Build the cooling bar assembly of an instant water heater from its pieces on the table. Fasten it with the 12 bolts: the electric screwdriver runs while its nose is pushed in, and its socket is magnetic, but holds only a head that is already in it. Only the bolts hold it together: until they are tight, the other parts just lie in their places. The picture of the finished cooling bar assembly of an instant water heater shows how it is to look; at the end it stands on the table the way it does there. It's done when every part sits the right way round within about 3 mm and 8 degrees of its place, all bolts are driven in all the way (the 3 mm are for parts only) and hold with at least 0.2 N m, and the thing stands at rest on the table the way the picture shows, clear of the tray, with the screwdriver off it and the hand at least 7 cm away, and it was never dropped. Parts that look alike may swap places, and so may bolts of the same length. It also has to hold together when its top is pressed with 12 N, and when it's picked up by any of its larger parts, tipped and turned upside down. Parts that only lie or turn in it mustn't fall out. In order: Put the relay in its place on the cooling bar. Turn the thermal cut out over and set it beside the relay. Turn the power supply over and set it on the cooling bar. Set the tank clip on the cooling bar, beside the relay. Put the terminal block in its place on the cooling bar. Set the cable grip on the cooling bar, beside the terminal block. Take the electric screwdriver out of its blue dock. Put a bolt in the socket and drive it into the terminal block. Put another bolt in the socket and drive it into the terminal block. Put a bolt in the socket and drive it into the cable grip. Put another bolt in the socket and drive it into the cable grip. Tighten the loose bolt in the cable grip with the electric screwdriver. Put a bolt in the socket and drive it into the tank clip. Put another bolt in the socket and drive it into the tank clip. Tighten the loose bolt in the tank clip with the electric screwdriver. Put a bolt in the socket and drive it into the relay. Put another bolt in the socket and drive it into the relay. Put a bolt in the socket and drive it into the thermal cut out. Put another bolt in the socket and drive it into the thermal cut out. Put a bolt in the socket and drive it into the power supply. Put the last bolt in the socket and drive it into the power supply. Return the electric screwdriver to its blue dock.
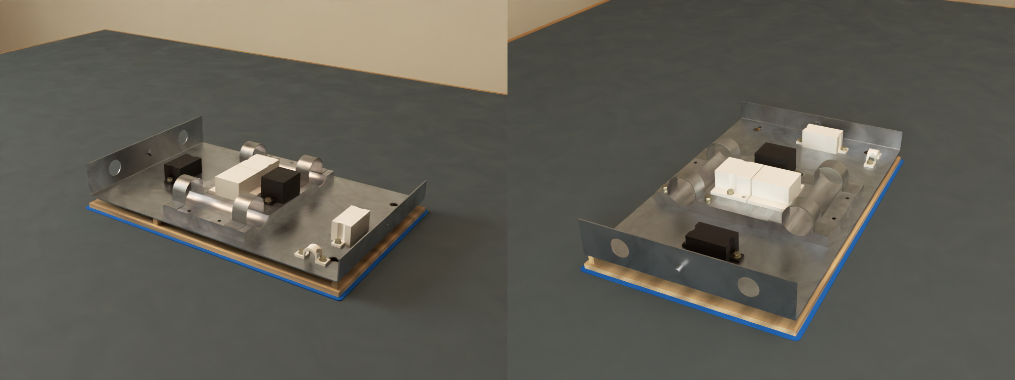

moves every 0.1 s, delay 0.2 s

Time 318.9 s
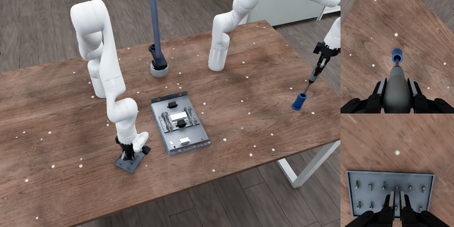C552 R463766395501600499458499409007e439619436 L669708476500600504448503415034e593612498

R500504500
hold
R499502500
hold
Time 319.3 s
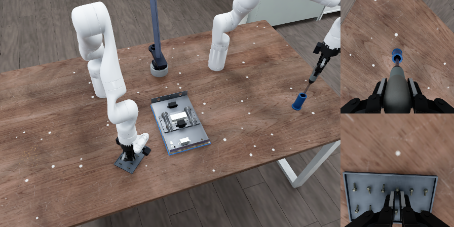C552 R463769395501600499458499409007e440621434 L669708475500600504448503415034e593612498

R500500500500501500495
hold
hold
hold
hold
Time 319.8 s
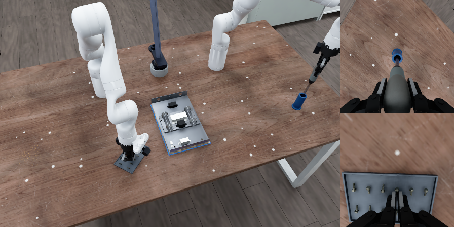C552 R463769395501600499457499410002e440621434 L669708475500600504448503415034e593612498

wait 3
R500499499
R500494499
R500490499
R500488500
R499491501
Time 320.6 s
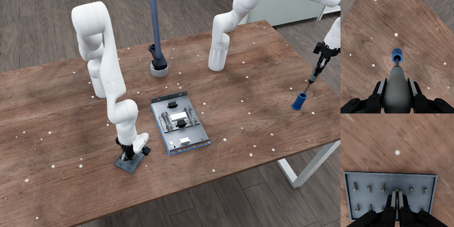C552 R463766395501600499457499410002e439620435 L669708476500600504448503415034e593612498

hold
hold
hold
hold
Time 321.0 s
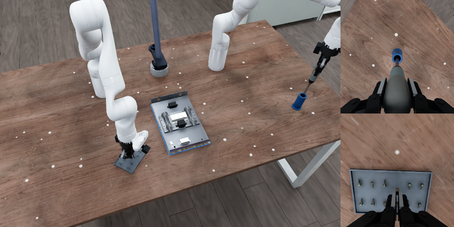C552 R463764395501600499457499410002e438618437 L669708476500600504448503415034e593612498

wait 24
R501500501501498500500 L497499499500499500500
R501499503502497498500 L492498498
R501498505504494495500 L484496496500499500500
R501496509507490491500e472501490 L475494495500498500500
